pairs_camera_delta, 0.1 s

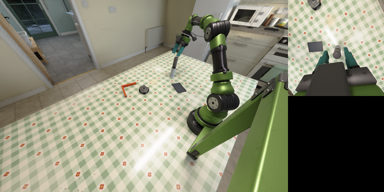R 259 -344 773, -32 74 60, -37 -68 64, 51. Camera 547, 0 -69 -73

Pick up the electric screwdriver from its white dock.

position x=+0 y=+1 z=+1
